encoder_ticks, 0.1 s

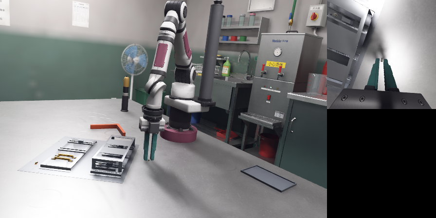R joints -34 36 125 -6 22 -42, 265 177 18, 0 -1 -100, -95 32 0, 11. Camera 711 862 376, -57 -79 -22, -82 56 10
1660,2456,3472,1979,2295,1565,11

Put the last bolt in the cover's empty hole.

1660,2465,3472,1981,2284,1568,11
